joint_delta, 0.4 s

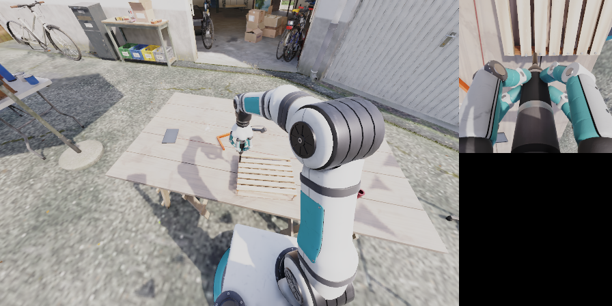R joints -29 25 96 0 60 -104, 540 263 981, -2 -1 -100, -68 73 1, 28, tips 0 -23 145, 22 -7 145, 13 18 145, -13 16 144, -21 -8 145. Torso joints 637. Base. Head 13 51. Camera 17 205 1577, 61 14 -78, 22 -97 0

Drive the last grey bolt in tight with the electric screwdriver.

R501500498500500499485t497530480i464512472m479471473r522470471l538510470 B500500500
